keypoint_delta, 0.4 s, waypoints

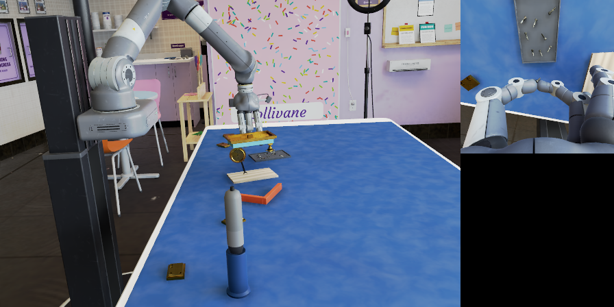R 43 411 1615, 0 100 0, 16 0 -99, 0, tips 0 -12 158, 30 105 171, 0 9 159, -30 108 170. Base. Camera 504, -2 28 96, 100 6 0

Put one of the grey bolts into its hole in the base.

R500407494500499502500499502t500502499i500500500m500497499r500507495 B500500500
